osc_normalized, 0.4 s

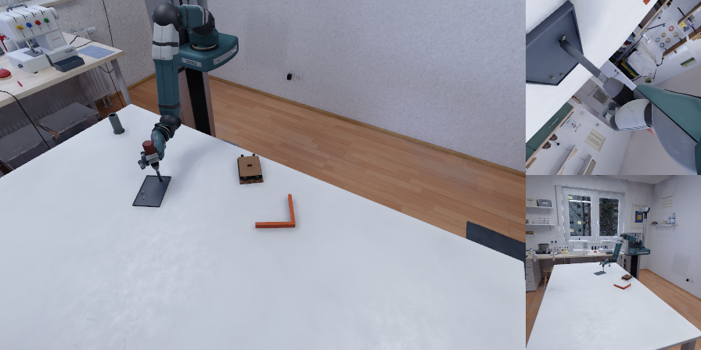R 254 -687 138, -32 -95 0, 95 -32 6, 0, tips 35 65 102, 20 40 65, 5 40 64. Base. Camera 942 -1101 780, -31 63 -71, 89 46 2

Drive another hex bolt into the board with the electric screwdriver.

[-0.004, 0.028, 0.012, -0.001, 0.000, 0.009, 1.00, 0.000, 0.000, 0.000, 0.000, 0.000, 0.000, 0.000, 0.000, 0.000, 0.000, 0.000, 0.000]
